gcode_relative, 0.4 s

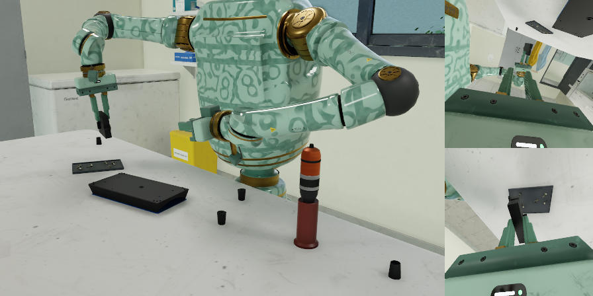R 397 -275 160, -13 0 -99, 96 -24 -12, 17. L 342 80 182, -1 -99 -13, 99 0 -12, 24. Base. Camera 967 913 395, -64 -72 -25, -75 66 0

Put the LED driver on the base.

T1 G91 G1 X-13.4 Y87.8 Z15.3 A6.0 B0.8 C35.4 S0.2
T2 G91 G1 X11.8 Y-28.4 Z-9.3 A-5.9 B7.3 C0.4 S24.2
